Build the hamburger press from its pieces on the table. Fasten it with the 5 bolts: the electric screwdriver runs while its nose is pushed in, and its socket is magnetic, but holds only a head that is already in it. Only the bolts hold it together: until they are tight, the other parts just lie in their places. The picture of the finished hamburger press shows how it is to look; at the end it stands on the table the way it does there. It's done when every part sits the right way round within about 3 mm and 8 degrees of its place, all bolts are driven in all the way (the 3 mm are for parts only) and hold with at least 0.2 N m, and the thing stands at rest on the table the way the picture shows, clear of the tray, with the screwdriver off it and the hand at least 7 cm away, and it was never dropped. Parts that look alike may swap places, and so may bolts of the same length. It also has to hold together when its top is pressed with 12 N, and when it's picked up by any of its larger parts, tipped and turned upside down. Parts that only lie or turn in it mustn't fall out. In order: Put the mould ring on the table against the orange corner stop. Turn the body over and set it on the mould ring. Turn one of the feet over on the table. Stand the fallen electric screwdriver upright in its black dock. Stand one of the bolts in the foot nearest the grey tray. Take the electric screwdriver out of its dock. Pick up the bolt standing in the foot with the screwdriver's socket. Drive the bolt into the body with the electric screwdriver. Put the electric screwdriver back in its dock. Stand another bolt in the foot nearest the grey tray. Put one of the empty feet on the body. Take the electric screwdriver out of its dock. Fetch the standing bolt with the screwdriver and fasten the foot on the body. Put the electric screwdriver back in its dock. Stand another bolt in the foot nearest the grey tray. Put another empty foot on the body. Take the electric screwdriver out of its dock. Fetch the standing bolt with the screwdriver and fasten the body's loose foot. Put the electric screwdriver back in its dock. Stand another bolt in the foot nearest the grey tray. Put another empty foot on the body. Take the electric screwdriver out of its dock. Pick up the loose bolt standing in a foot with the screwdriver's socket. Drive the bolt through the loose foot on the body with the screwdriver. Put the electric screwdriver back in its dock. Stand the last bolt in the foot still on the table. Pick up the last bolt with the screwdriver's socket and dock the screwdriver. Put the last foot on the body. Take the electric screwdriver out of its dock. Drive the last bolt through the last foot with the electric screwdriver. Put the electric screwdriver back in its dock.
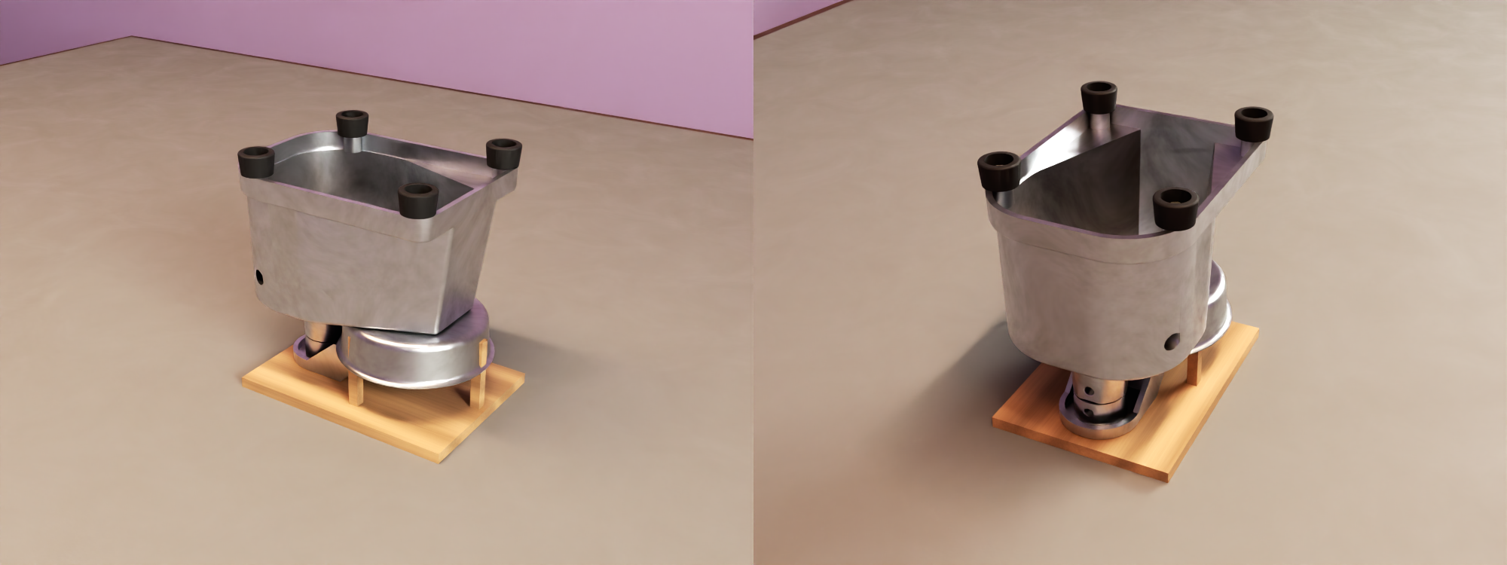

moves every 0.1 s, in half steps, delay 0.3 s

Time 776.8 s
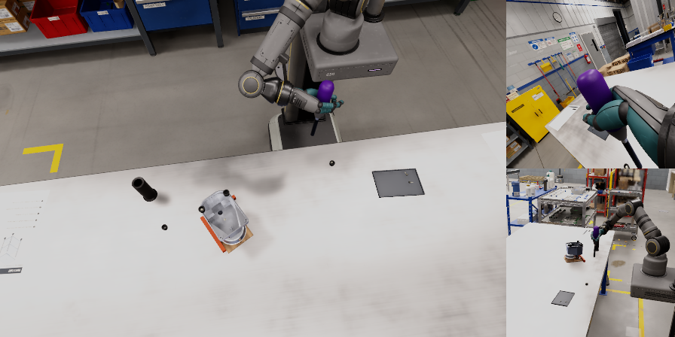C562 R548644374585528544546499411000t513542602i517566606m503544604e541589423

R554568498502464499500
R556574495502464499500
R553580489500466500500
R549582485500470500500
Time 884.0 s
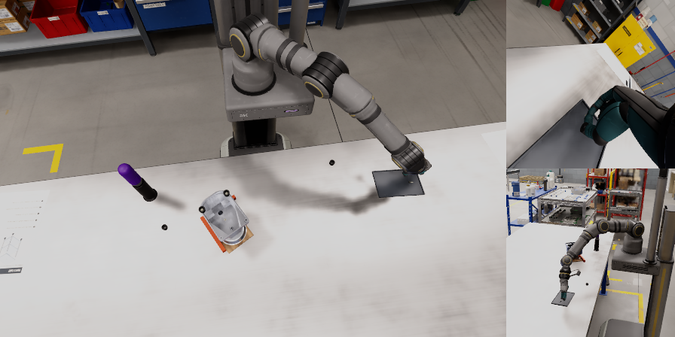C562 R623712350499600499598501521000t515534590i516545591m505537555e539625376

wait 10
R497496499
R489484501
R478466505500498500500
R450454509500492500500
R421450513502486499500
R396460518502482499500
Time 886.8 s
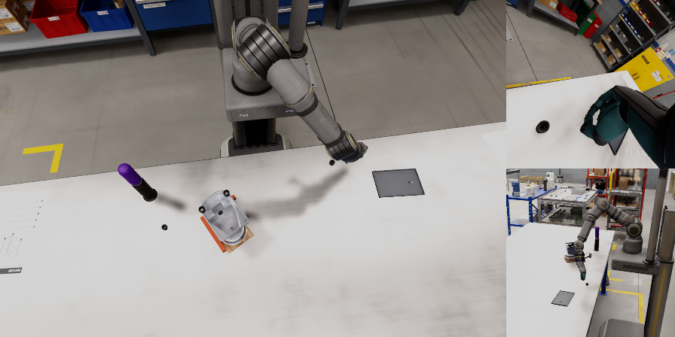C562 R572703361500600498587501550000t515534590i516545591m505537555e502599367

R486520503501498502500
hold
hold
hold
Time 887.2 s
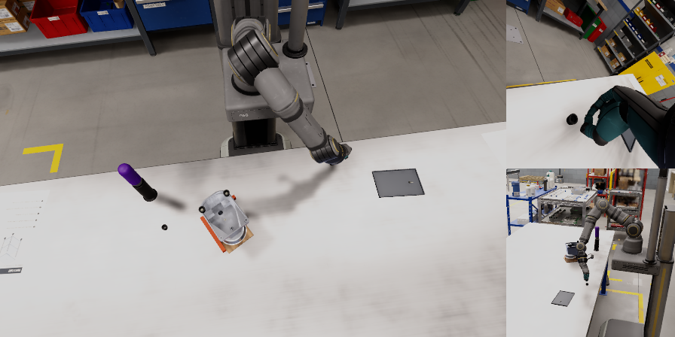C562 R564709363500600499585501553000t515534590i516545591m505537555e497601366

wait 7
R498502501
R496506502
R495512503
R493516504
R493518504
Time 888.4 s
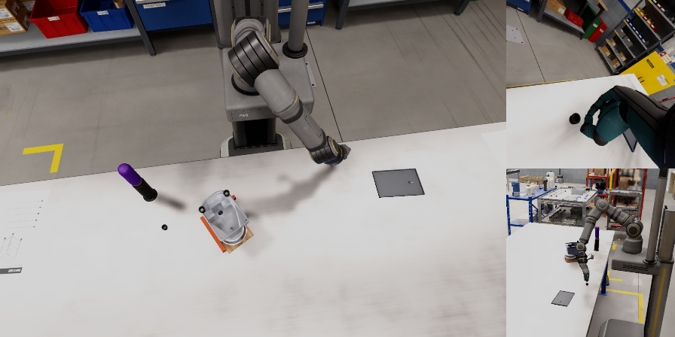C562 R563710363499600499585501553000t515534590i516545591m505537555e497602366

R493516504
R495514503
R496512502
hold
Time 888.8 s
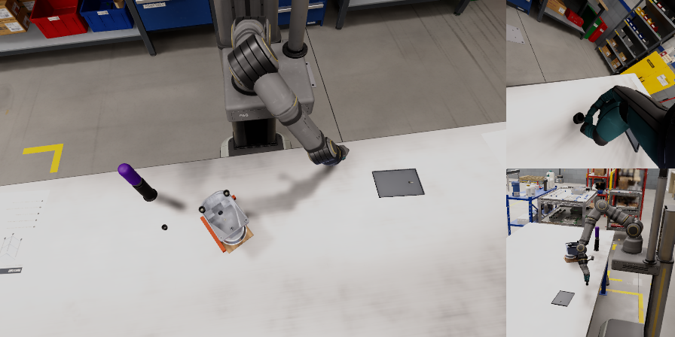C562 R562712364499600499585501553000t515534590i516545591m505537555e497603365

R500504500
hold
R500500500
hold
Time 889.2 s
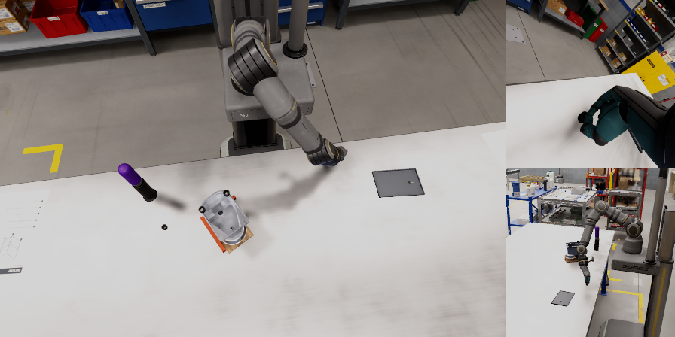C562 R562714364499600499585501553000t515534590i516545591m505537555e496605364

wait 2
Rt500501500i500499500
Rt500501500i500499500
Rt500499500i500501500
Rt500498500i500502500
Rt500497500i500503500
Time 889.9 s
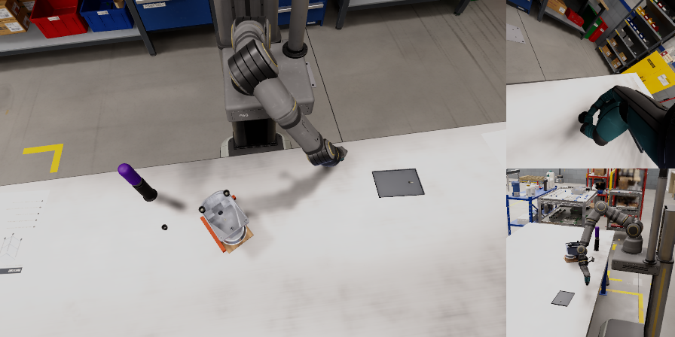C562 R562715364499600499585501553000t515534590i516545591m505537555e497605364

Rt500494500i499505500m500500502
Ri499505500m500499504
Rt499496500m500500505
Rm500500502
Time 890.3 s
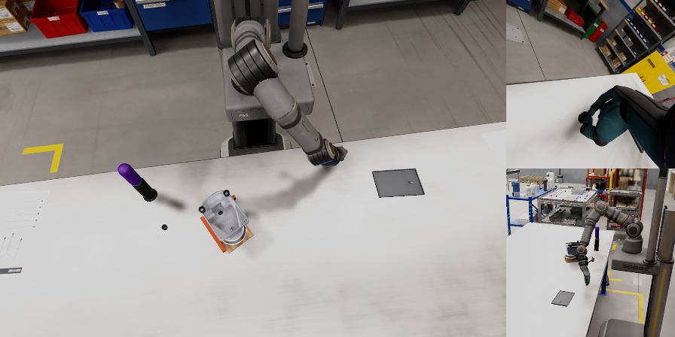C562 R562715364499600499585501553000t515533590i516547591m505537555e497605364

Rt500498501m500500502
R499498498m500500502
R502496495
R504496491m500500502
